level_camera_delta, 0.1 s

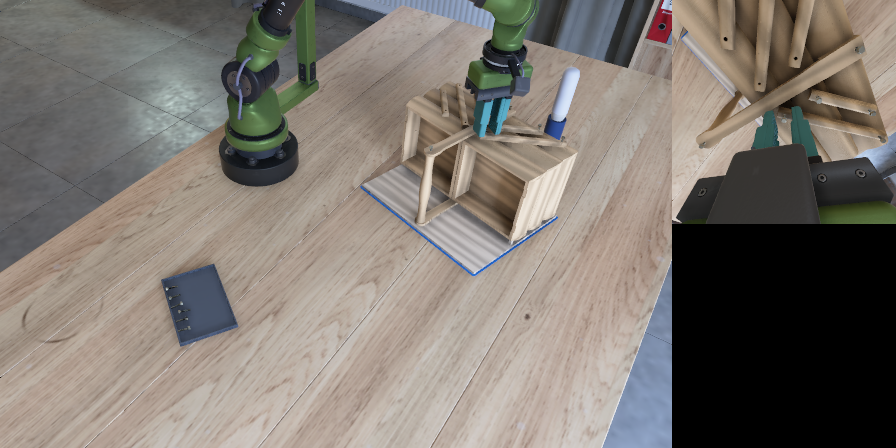R 275 579 859, 0 100 0, 96 0 28, 20. Camera 1533, 0 69 72, 100 -1 0

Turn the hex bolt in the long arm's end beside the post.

R500500500500500500480
